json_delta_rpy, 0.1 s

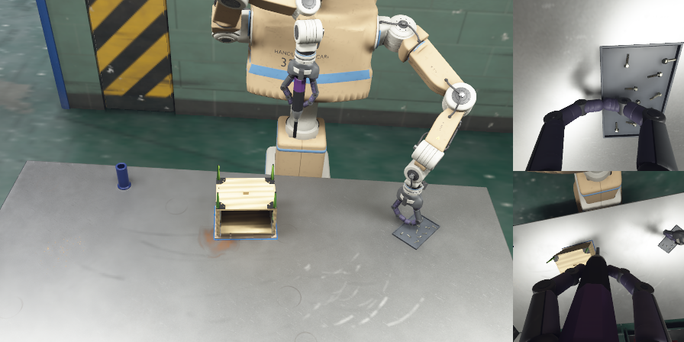R 293 -37 432, -1 -2 -100, 22 97 -3, 26, tips 0 -26 146, 0 17 146. L 359 352 5, 1 1 -100, 68 74 1, 0, tips 0 13 131, 0 -1 128. Base. Camera 1726 -138 1416, -75 -1 -66, -4 100 3

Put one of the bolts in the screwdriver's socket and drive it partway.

{"right": {"grip": 0.09}, "left": {"position": {"x": -6.7, "y": -7.6, "z": 0.1}, "rotation": {"roll": 0.2, "pitch": 0.0, "yaw": 0.3}, "thumb": {"thumb_x": 0.0, "thumb_y": -1.0, "thumb_z": -0.5}}}
